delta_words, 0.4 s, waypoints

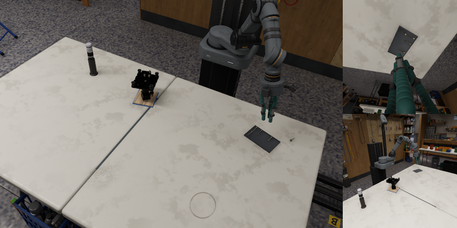R 477 955 948, 12 97 -20, -38 23 89, 22. Base. Camera 1098, 3 71 71, 100 -4 0

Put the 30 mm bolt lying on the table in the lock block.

R right 76 down 50 near 12 tipaway 4 ccw 27 tipleft 6 close 1 B500501500
